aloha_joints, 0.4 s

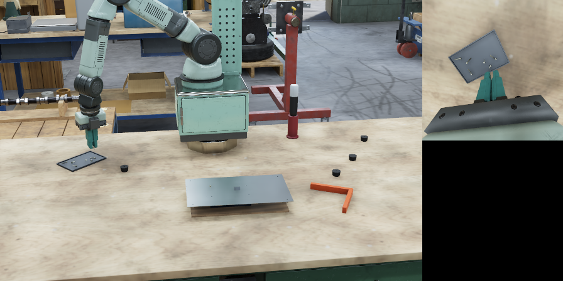R joints 73 48 3 117 -33 17 -64, 117 -433 75, -11 -5 -99, -41 91 0, 6. Camera 2013 -197 838, -92 9 -38, 10 99 -2
[1.274, 0.830, 0.058, 2.047, -0.574, 0.297, -1.112, 0.06]

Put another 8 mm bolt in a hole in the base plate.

[0.871, 0.805, -0.069, 1.986, -0.407, 0.532, -0.705, 0.04]
